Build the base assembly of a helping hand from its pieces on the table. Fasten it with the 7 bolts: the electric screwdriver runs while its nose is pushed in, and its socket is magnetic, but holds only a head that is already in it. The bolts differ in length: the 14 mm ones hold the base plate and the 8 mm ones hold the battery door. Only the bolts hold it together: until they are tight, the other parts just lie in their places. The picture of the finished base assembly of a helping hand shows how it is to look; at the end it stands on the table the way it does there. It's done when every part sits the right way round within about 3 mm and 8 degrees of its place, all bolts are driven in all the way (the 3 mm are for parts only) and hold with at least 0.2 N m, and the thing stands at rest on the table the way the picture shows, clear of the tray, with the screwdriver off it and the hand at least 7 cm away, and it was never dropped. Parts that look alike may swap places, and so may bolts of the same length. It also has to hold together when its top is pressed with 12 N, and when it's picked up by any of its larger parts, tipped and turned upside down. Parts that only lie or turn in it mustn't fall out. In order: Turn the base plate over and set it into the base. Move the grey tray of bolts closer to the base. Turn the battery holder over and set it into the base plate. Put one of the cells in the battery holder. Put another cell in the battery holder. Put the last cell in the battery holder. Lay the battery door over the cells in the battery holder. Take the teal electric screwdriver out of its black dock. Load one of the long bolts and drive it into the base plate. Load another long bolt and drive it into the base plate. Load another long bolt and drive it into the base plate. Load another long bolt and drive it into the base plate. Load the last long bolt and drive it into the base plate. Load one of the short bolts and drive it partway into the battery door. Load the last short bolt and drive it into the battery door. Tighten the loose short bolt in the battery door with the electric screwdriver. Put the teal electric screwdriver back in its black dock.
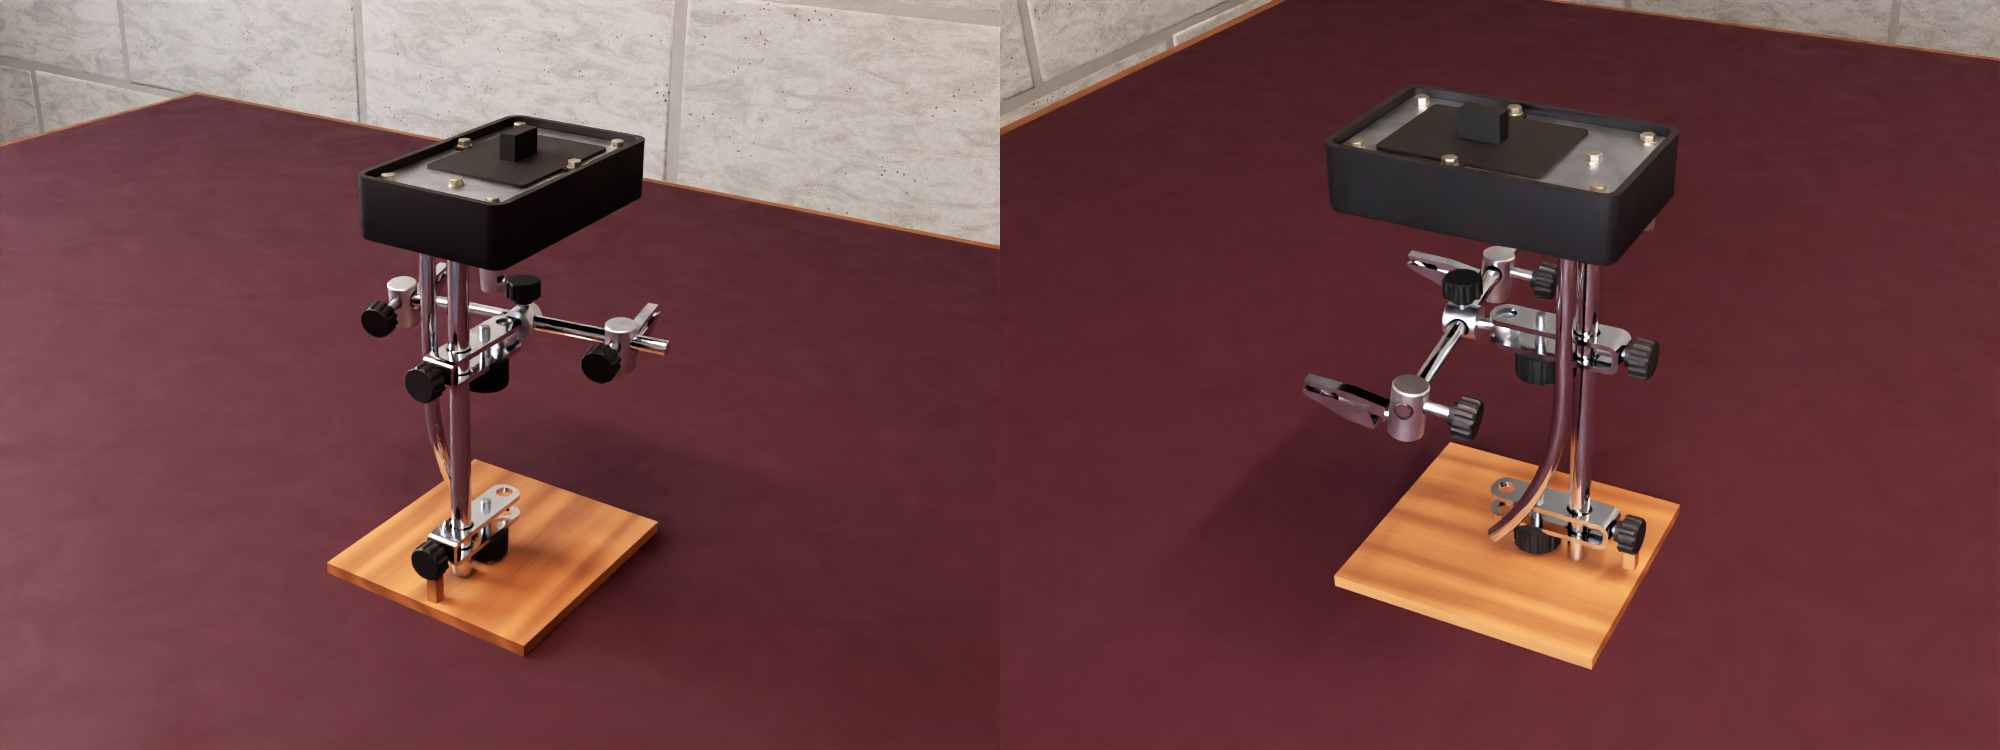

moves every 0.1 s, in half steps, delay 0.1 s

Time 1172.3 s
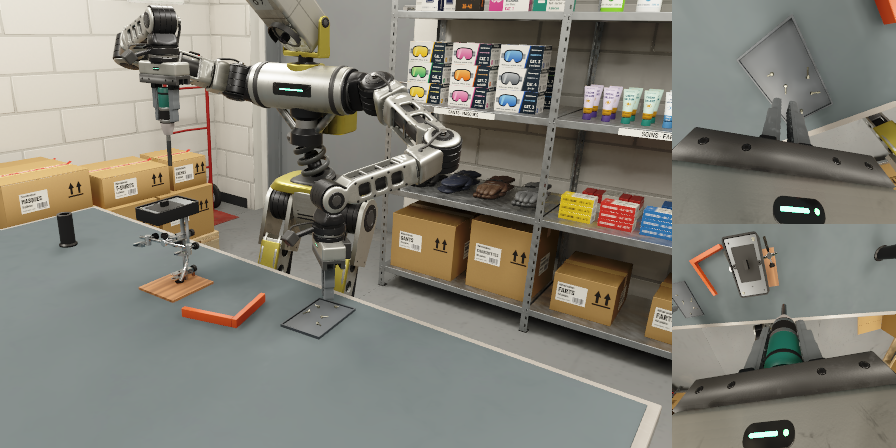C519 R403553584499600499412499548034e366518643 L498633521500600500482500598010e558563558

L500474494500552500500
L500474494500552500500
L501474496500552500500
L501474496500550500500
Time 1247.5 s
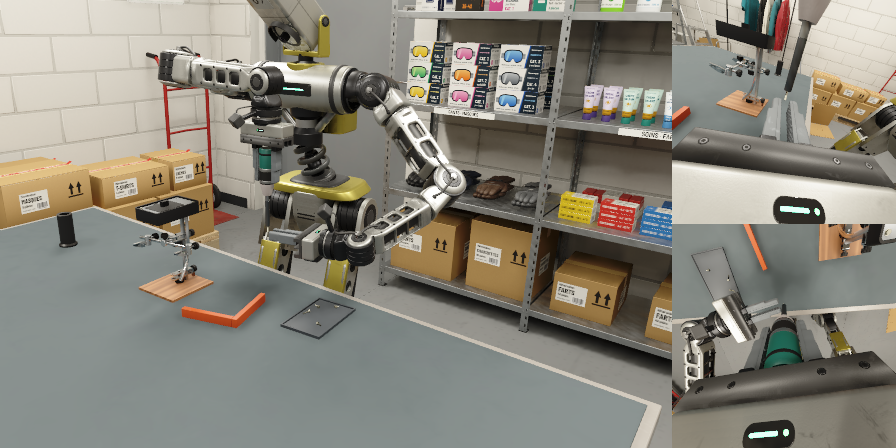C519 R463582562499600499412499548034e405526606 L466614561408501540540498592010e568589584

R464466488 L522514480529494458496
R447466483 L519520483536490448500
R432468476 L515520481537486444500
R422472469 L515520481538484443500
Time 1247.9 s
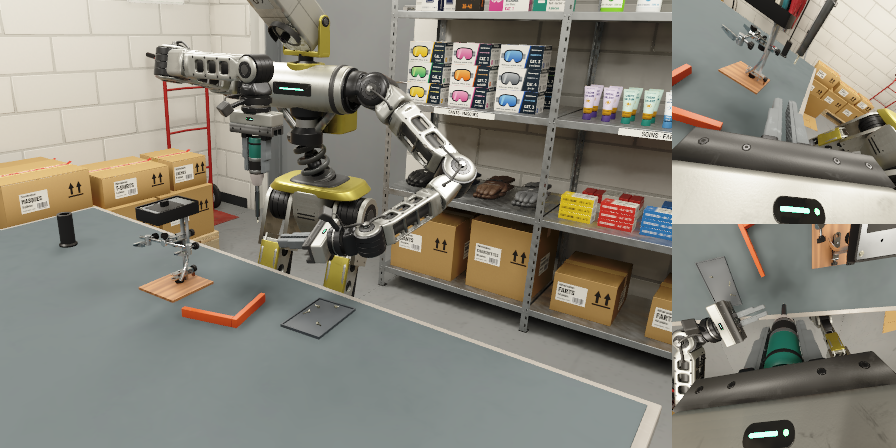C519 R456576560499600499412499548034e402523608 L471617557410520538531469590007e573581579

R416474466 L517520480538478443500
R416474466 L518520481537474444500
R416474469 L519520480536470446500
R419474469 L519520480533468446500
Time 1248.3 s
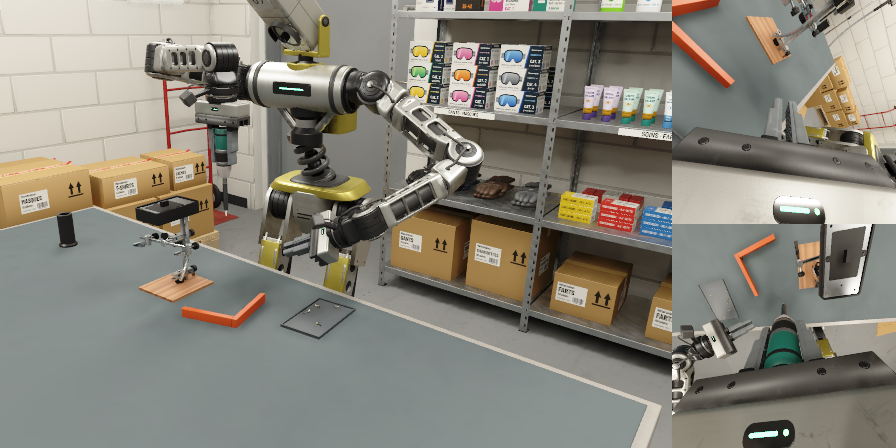C519 R438570553499600500412499548034e396522611 L474622553418546534498438579007e574571573

R416474469 L519520480530464446500
R419474469 L519518480529460447500
R420474471 L519518480526456447500
R424476472 L519518480523454450500
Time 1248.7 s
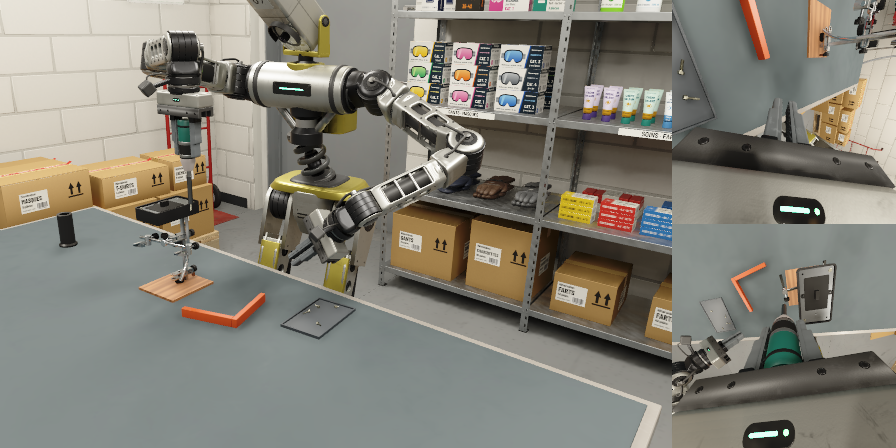C519 R421565547499600500412500548034e393521612 L478626548433569528454432557007e573565569

R436486477 L521516478519450452500
R453496483 L521516478517448453500
R471506489 L521516478515446453500
R486510495 L522516480510444455500
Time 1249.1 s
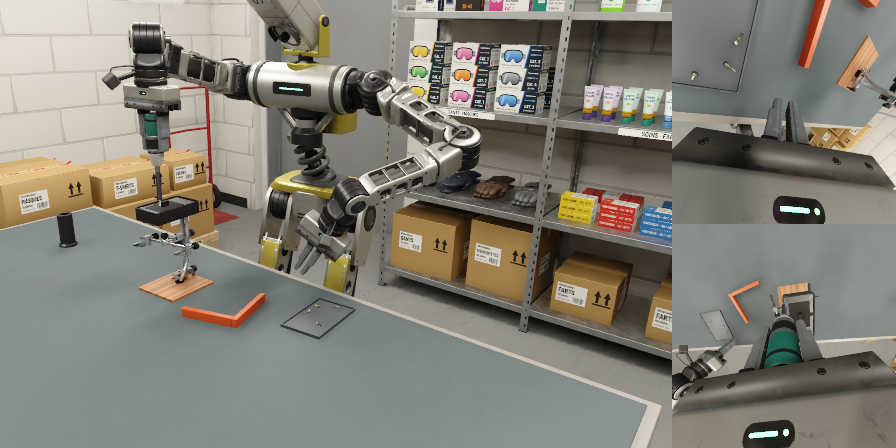C519 R407562542499600500412500548034e395520612 L483629544453586519417450525007e570562565

R496510499 L522514480506442456500
R500506500 L522514480502442458500
L522514477498442462500
R500500500 L521516478495444465500
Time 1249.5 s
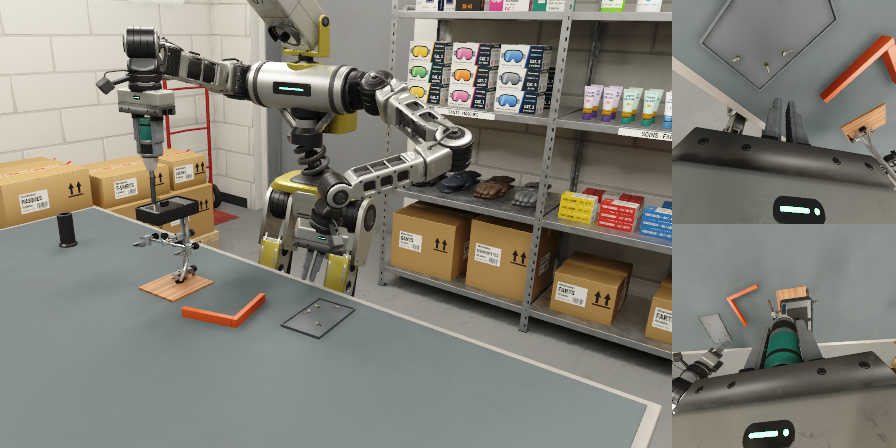C519 R405564541499600500412499548034e395522611 L487633539477597509403479485007e565562561

L518520484495452470500e470504485
L514522488494464477500
L510524493496478487500
L504526498498490493500
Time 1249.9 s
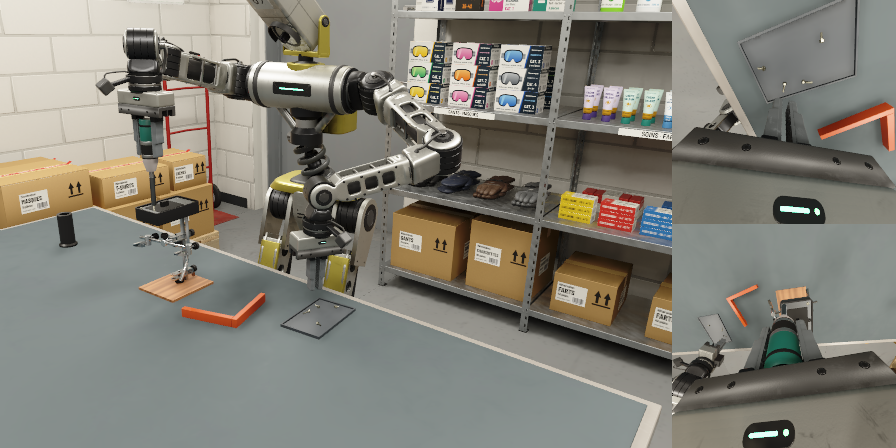C519 R405565541499600500412499548034e394522611 L491637535497600500412498452007e559563558

L503522500500496497500
L500514500
L500506500
hold
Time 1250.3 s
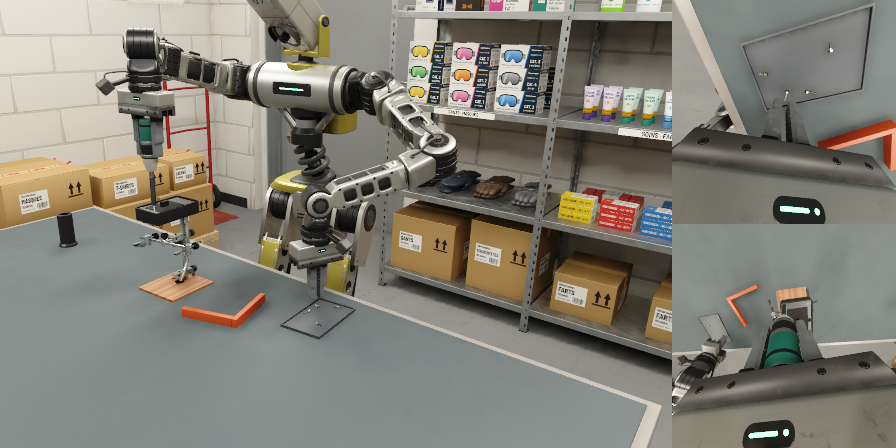C519 R405565541499600500412499548034e395522611 L492641535500600500415500448007e557565558

hold
hold
hold
hold
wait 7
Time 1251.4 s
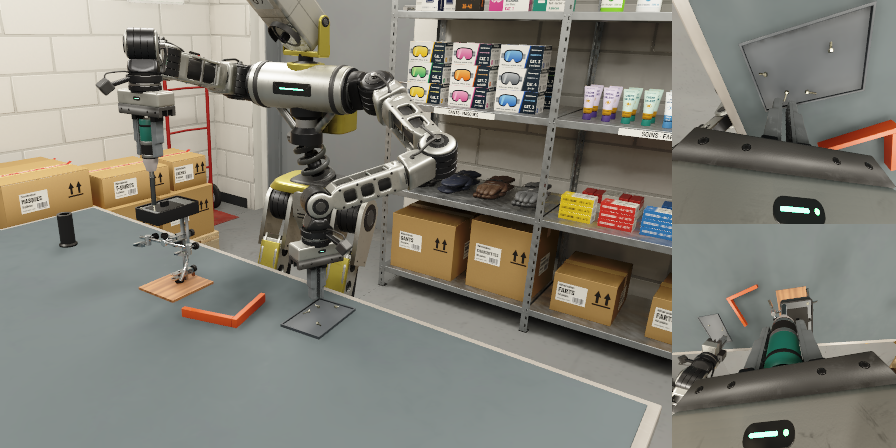C519 R405564541499600500412499548034e395522611 L492641535500600500414500448007e557566558

hold
hold
hold
hold
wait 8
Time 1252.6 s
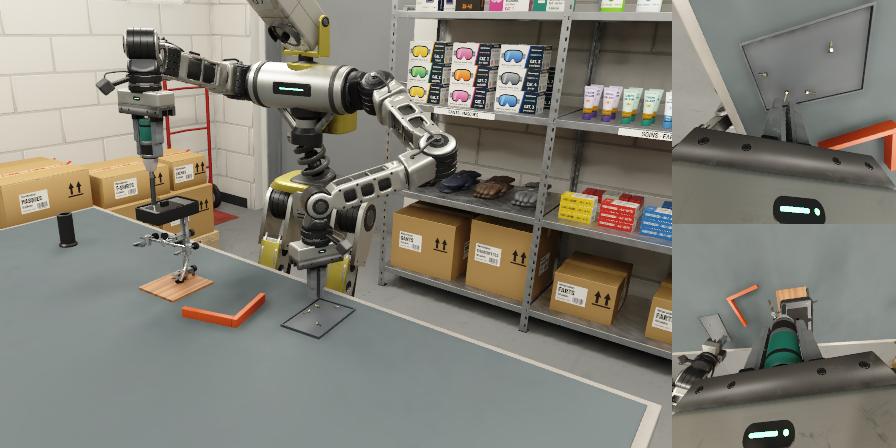C519 R405564541499600500412499548034e395522611 L492641535500600500414500448007e557566558

hold
hold
hold
hold
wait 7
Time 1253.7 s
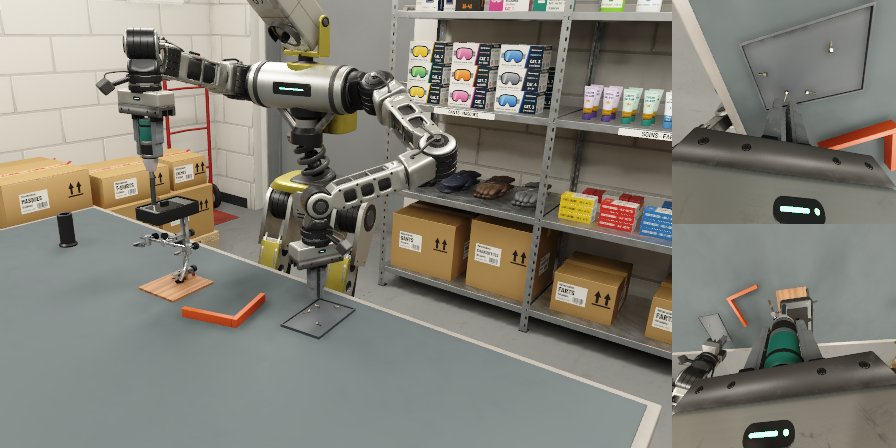C519 R405564541499600500412499548034e395522611 L492641535500600500414500448007e557566558

hold
hold
hold
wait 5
R502498504
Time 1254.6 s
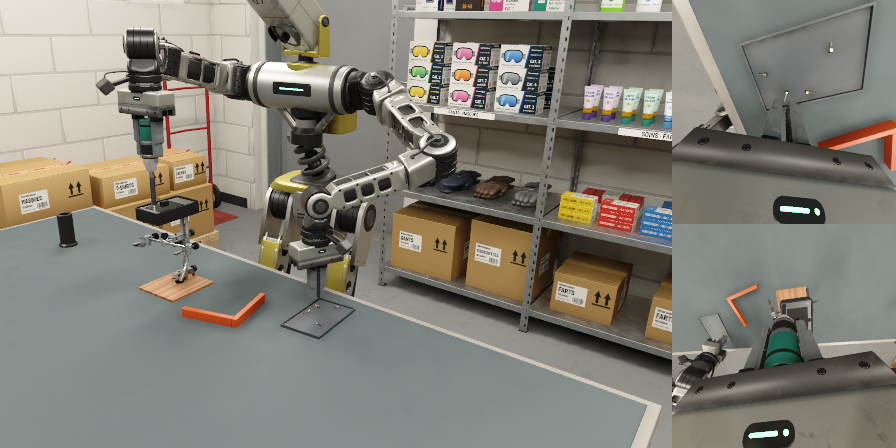C519 R405564541499600500412499548034e395522611 L492641535500600500414500448007e557566558

R504498507
R504498507
R506500508
R503504506
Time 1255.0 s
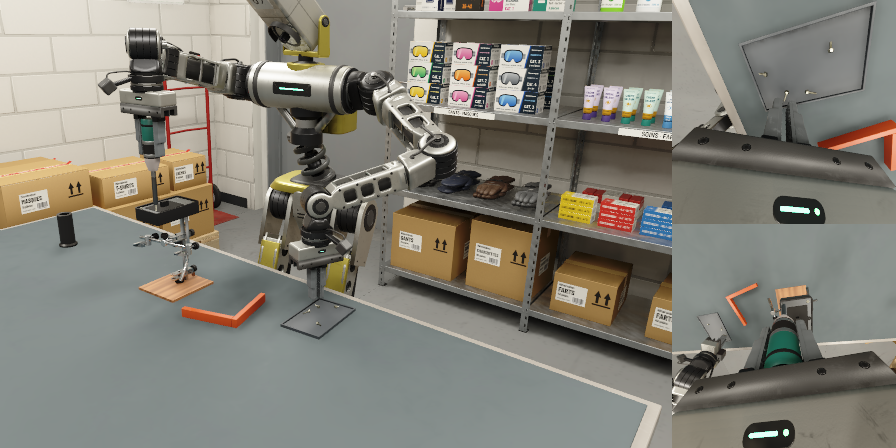C519 R406565542499600499412499548034e393522612 L492641535500600500414500448007e557566558

R500506503
R499508501
R500510500
R500510500
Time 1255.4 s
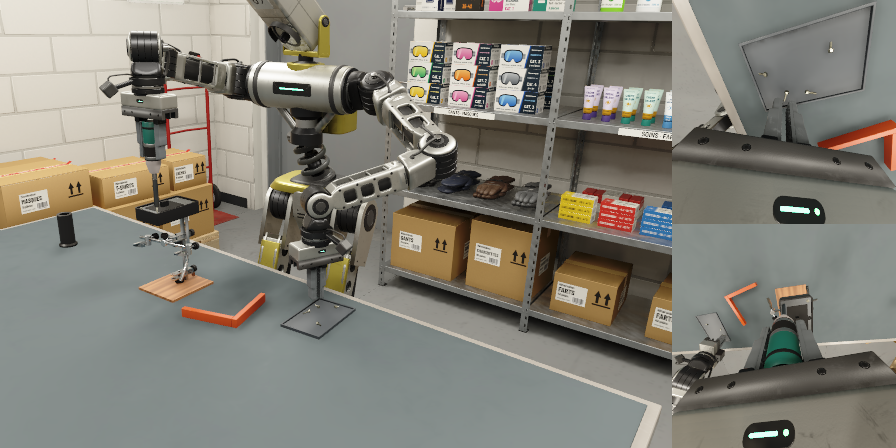C519 R406566543499600500412499548034e392522613 L492641535500600500414500448007e557566558

R500498500
hold
hold
hold
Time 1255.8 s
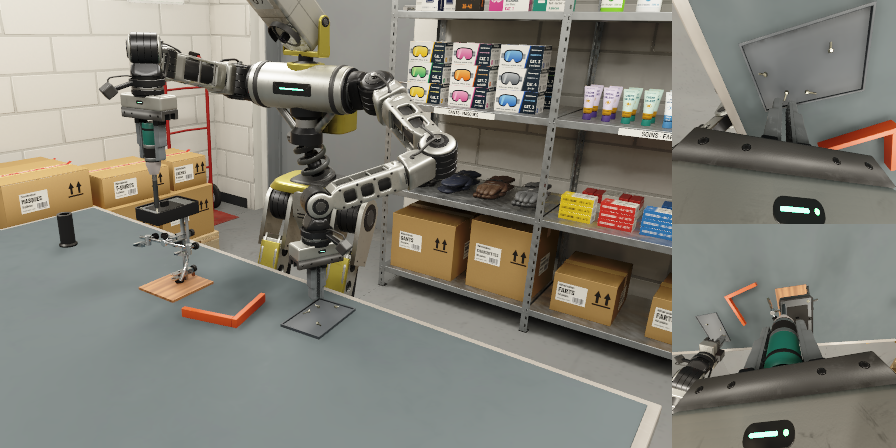C519 R406567543499600500412500548034e392523613 L492641535500600500414500448007e557566558

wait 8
R501500501
R504500501
R504500501
R503500503
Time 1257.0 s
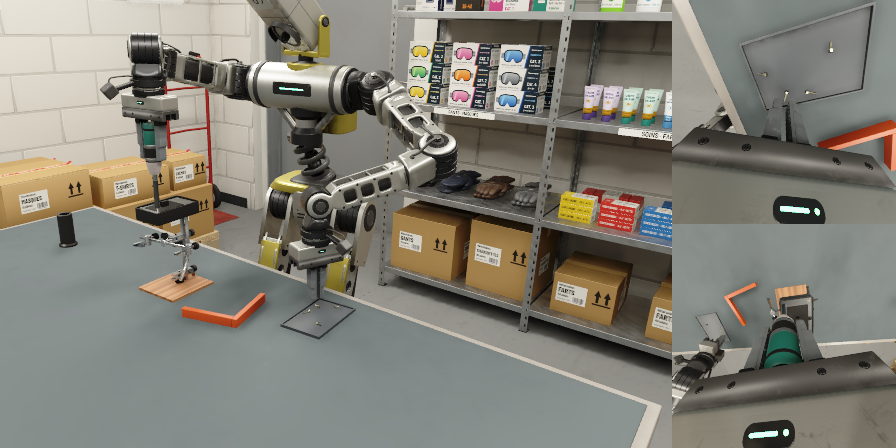C519 R406567543499600499412499548034e392523613 L492641535500600500414500448007e557566558

R502500504
R499500504
R497500503
R497500500
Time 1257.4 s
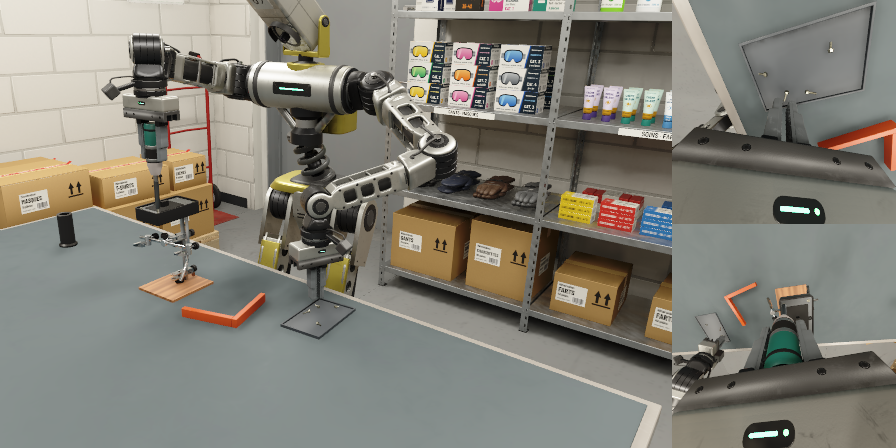C519 R406567543499600499412499548034e391523613 L492641535500600500414500448007e557566558

R497502500
R499502499
hold
R501500499
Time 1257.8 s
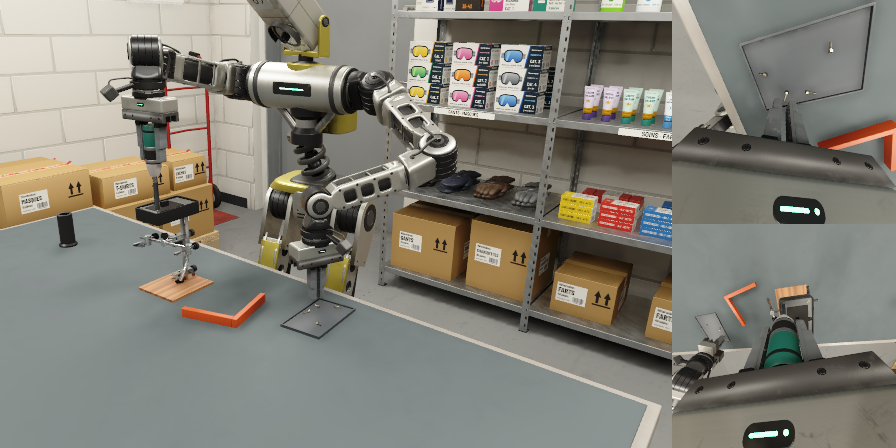C519 R406568543499600499412500548034e391523613 L492641535500600500414500448007e557566558

R501500499
R501500499
R503500500
R504500501
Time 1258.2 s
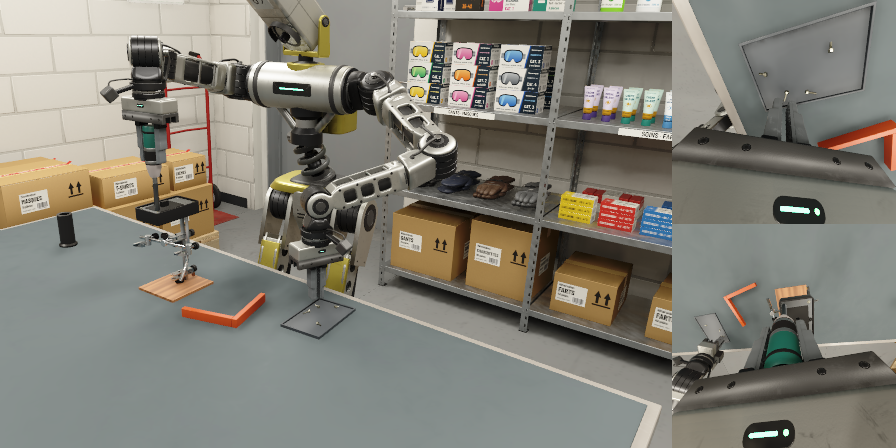C519 R406568543499600500412499548034e392524613 L492641535500600500414500448007e557566558

R504500501
R503500503
hold
R499502501
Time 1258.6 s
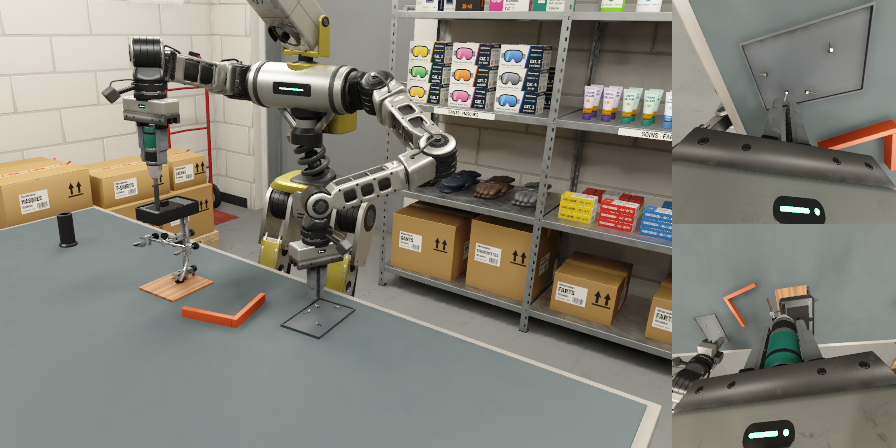C519 R407569543498600499412499548034e391523613 L492641535500600500414500448007e557565558

hold
hold
hold
hold
Re500516497
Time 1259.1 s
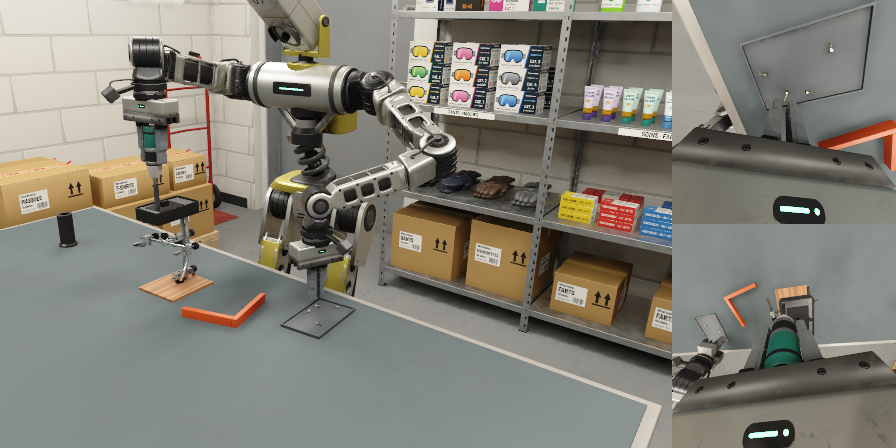C519 R406569543499600499412499548034e391524613 L492641535500600500414500448007e557565558

hold
hold
hold
hold
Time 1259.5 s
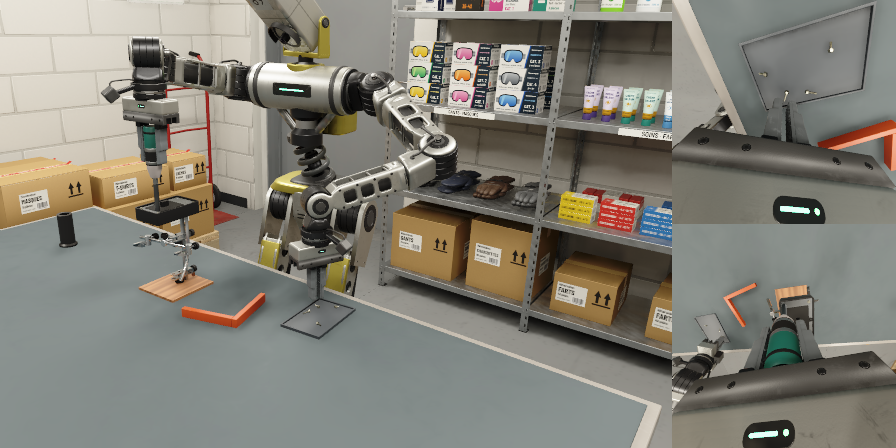C519 R406569543499600499412499548034e391525613 L492641535500600500414500448007e557566558

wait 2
R500506500
R499508499
hold
R500506500
R500508500
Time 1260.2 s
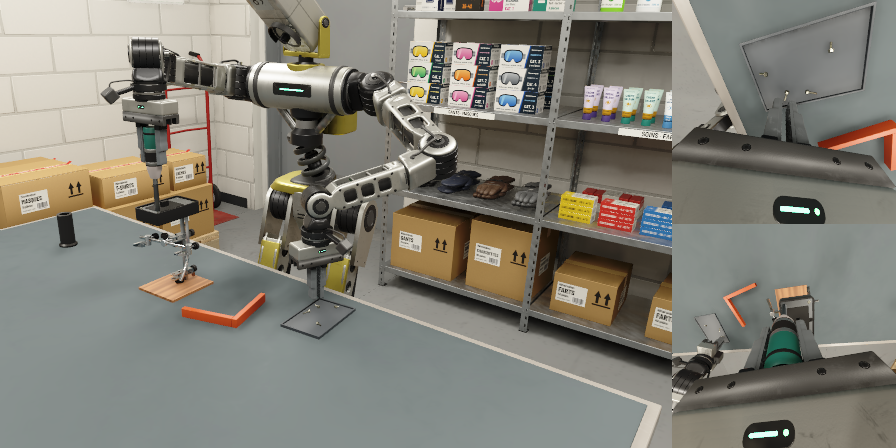C519 R406569543499600499412499548034e391526613 L492641535500600500414500448007e557566558

hold
R500508500
R500508500
hold
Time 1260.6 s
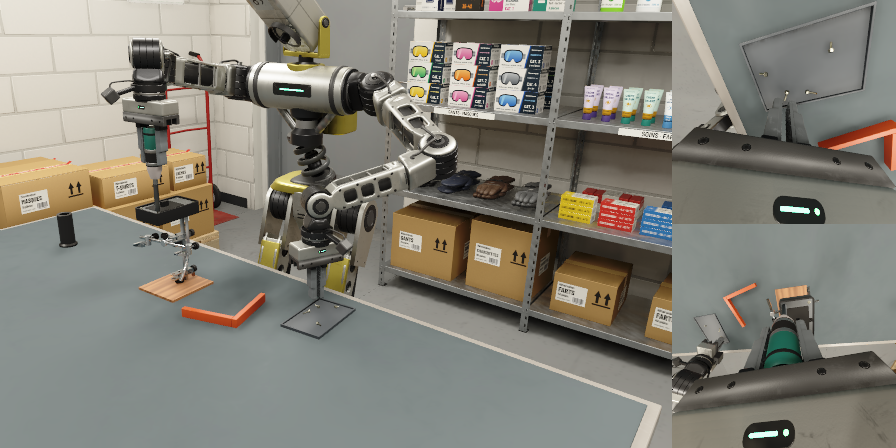C519 R406569543499600499412499548034e391526613 L492641535500600500414500448007e557566558

R500510500
hold
hold
hold
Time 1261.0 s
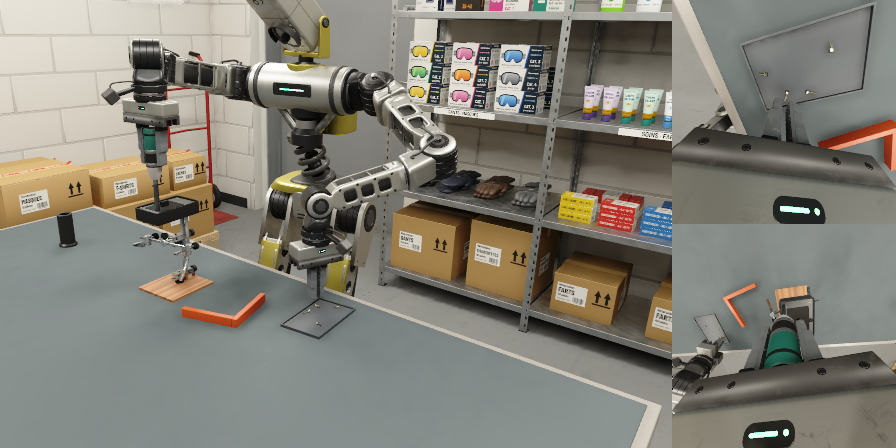C519 R406569543498600499412499548034e391526613 L492641535500600500414500448007e557566558

hold
hold
R499510499
hold
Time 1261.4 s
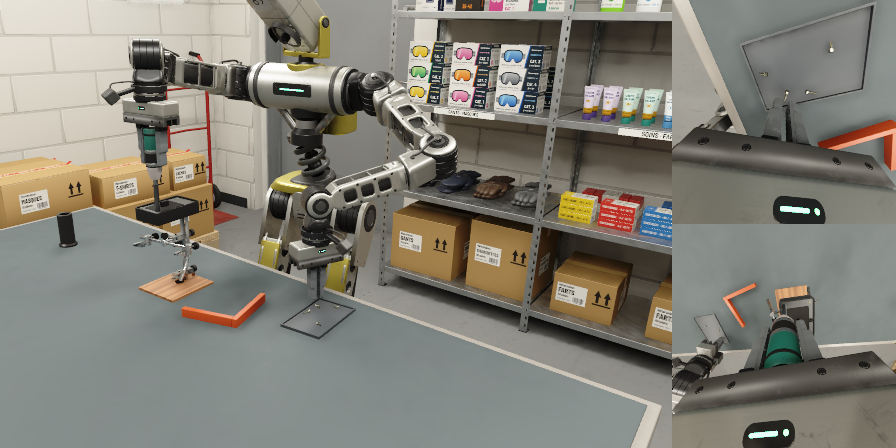C519 R406570543498600499412499548034e391526613 L492641535500600500414500448007e557566558

hold
R500508500
hold
hold
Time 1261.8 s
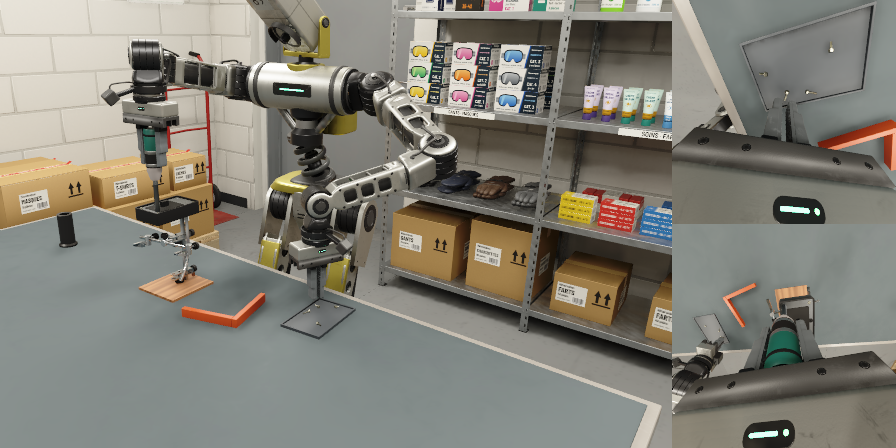C519 R406570543499600499412499548034e391526613 L492641535500600500414500448007e557566558

hold
R500510500
hold
hold
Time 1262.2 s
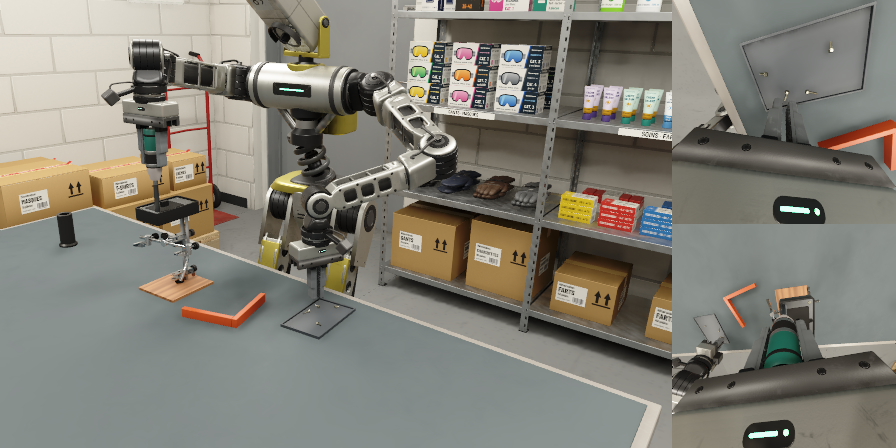C519 R406570543499600499412499548034e391526613 L492641535500600500414500448007e557566558

hold
hold
hold
hold
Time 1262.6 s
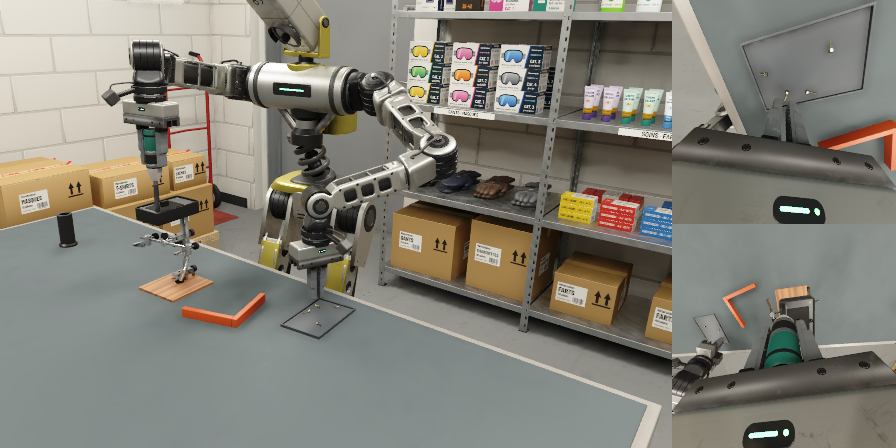C519 R406570543498600499412499548034e391526613 L492641535500600500414500448007e557566558

R499510499
hold
hold
R500508500
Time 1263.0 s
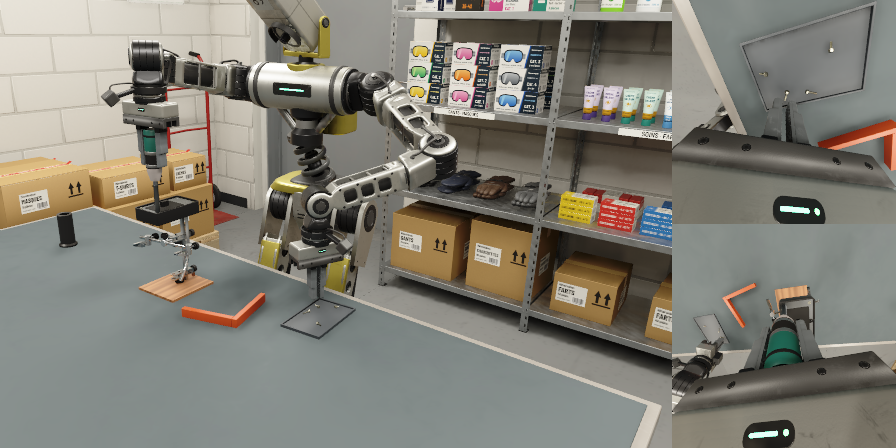C519 R406570543499600499412499548034e391526613 L492641535500600500414500448007e557566558

hold
hold
R500510500
hold
